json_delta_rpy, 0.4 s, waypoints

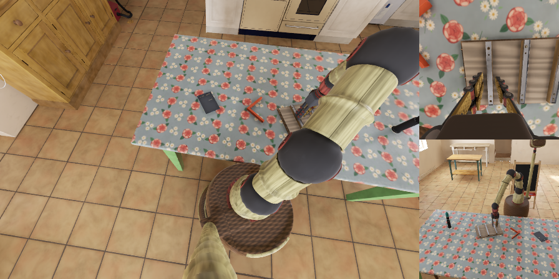R 345 -489 834, 2 -1 -100, -9 -100 0, 30. Base. Camera 31 166 1623, 38 -13 -91, -31 -95 0

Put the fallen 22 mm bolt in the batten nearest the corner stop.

{"arm": {"position": {"x": 25.1, "y": 48.1, "z": 12.6}, "rotation": {"roll": 0.0, "pitch": 0.0, "yaw": -3.3}, "grip": 0.25}, "base": {"forward": 0.0, "left": 0.1, "turn_left": 0.0}}
